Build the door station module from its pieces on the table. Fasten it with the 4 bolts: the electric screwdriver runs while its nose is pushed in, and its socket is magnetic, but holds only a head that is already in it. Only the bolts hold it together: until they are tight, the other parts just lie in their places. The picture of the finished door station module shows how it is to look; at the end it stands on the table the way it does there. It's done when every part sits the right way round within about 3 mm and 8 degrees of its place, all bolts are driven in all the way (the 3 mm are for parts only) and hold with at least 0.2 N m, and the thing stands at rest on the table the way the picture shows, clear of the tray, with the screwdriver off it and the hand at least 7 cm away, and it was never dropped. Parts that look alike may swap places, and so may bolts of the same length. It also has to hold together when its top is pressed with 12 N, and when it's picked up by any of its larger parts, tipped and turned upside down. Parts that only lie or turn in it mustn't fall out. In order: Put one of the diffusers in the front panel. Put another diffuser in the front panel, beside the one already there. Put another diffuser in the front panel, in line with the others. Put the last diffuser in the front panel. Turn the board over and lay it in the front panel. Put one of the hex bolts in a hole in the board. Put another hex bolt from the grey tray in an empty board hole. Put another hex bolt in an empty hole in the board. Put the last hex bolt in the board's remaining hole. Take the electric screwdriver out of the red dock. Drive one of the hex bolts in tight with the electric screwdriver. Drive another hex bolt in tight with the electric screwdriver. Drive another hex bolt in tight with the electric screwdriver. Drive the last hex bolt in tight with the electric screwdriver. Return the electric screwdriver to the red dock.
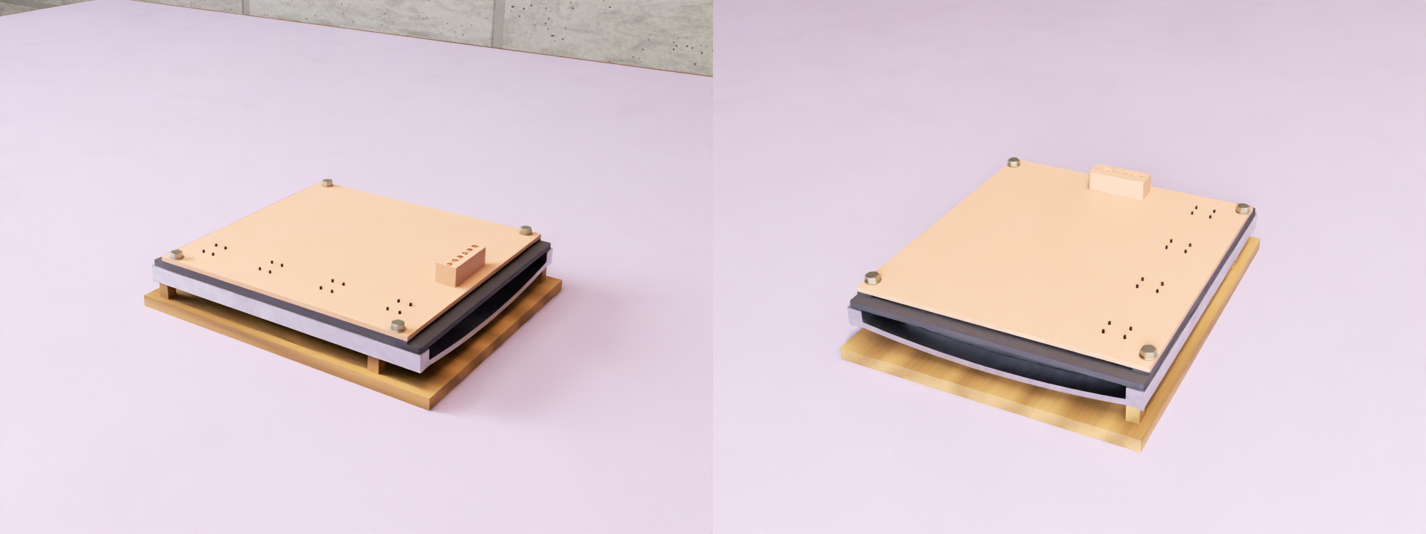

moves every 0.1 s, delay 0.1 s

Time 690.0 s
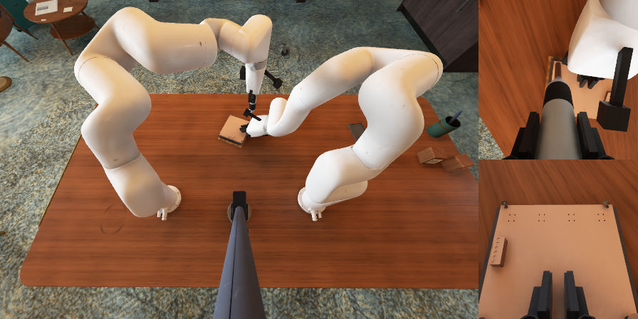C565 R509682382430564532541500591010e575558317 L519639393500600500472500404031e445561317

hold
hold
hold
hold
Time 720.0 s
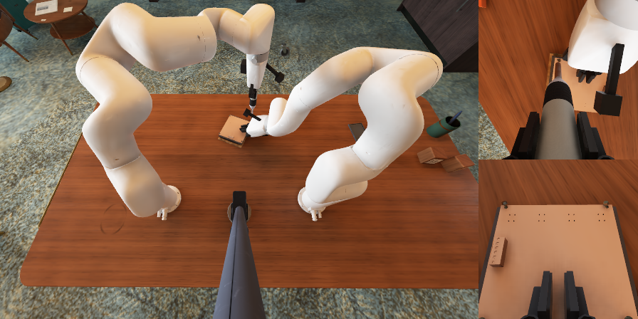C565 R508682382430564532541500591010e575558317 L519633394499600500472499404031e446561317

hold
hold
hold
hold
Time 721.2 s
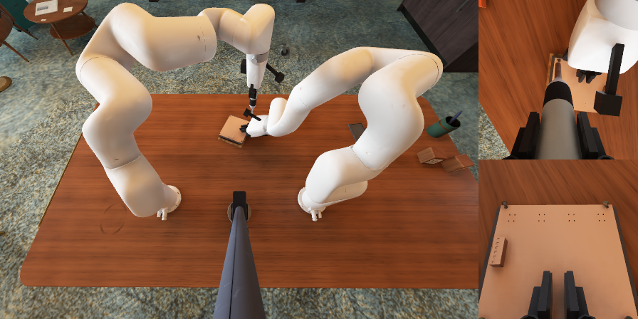C565 R508682382430564532541500591010e575558317 L519633394499600500472499404031e446561317

hold
hold
hold
hold
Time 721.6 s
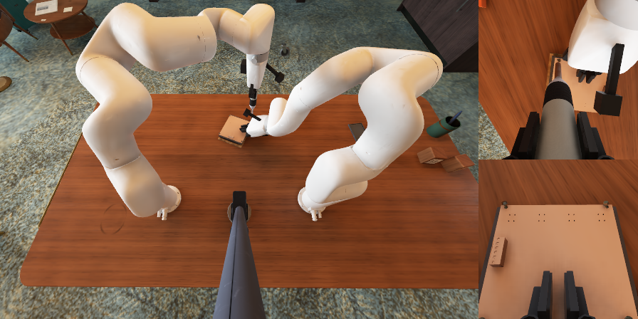C565 R508682382430564532541500591010e575558317 L519633394499600500472499404031e446561317

hold
hold
hold
hold
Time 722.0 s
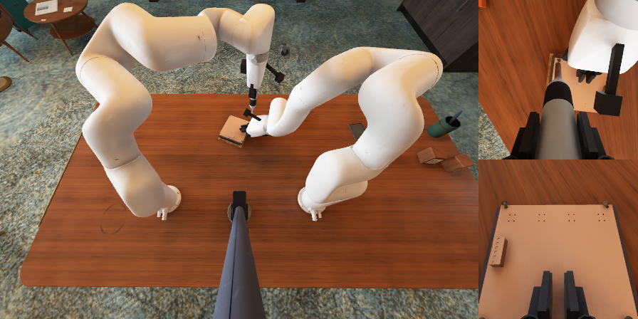C565 R508682382430564532541500591010e575558317 L519633394499600500472499404031e446561317

hold
hold
hold
hold
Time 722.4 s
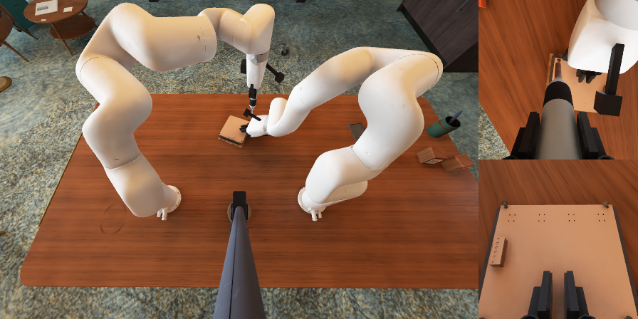C565 R508682382430564532541500591010e575558317 L519633394499600500472499404031e446561317

hold
hold
hold
hold
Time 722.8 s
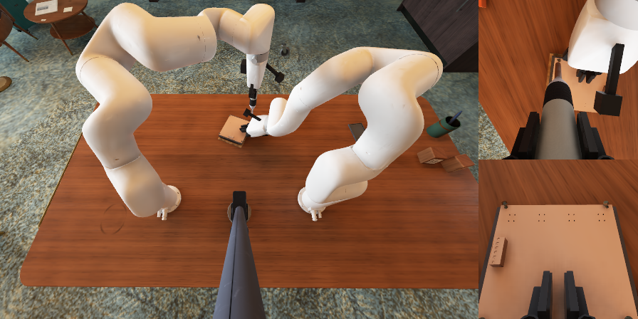C565 R508682382430564532541500591010e575558317 L519633394499600500472499404031e446561317

hold
hold
hold
hold
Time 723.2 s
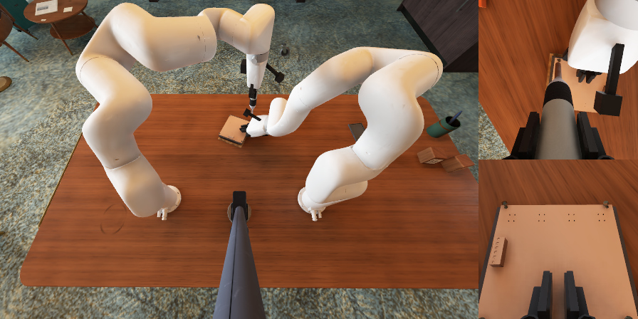C565 R508682382430564532541500591010e575558317 L519633394499600500472499404031e446561317

hold
hold
hold
hold
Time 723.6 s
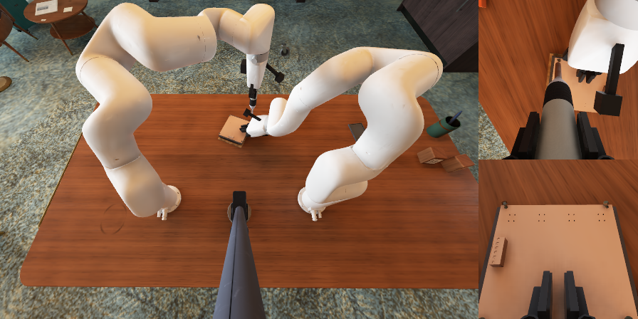C565 R508682382430564532541500591010e575558317 L519633394499600500472499404031e446561317

hold
hold
hold
hold
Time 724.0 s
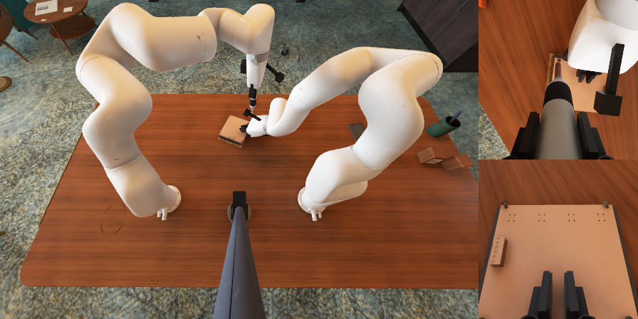C565 R508682382430564532541500591010e575558317 L519633394499600500472499404031e446561317

hold
hold
hold
hold
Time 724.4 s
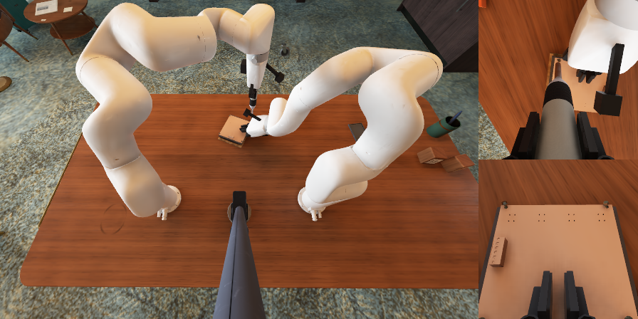C565 R508682382430564532541500591010e575558317 L519633394499600500472499404031e446561317

hold
hold
hold
hold
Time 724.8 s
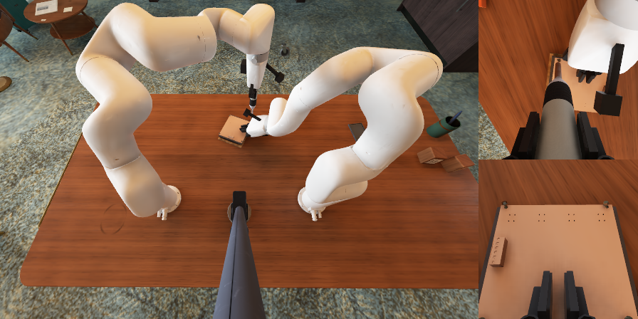C565 R508682382430564532541500591010e575558317 L519633394499600500472499404031e446561317

hold
hold
hold
hold
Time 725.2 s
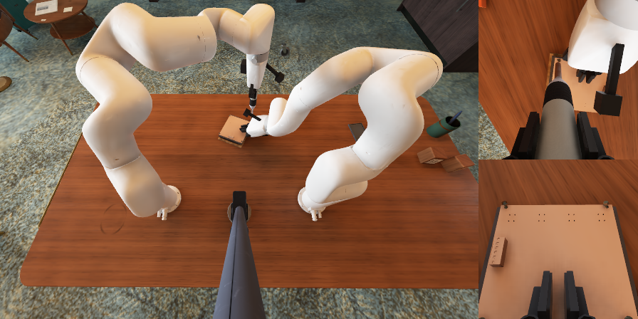C565 R508682382430564532541500591010e575558317 L519633394499600500472499404031e446561317

hold
hold
hold
hold
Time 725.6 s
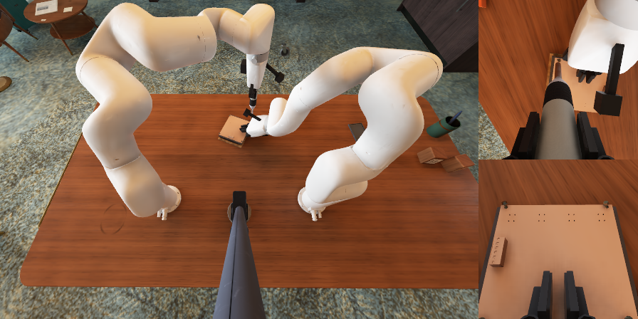C565 R508682382430564532541500591010e575558317 L519633394499600500472499404031e446561317

hold
hold
hold
hold
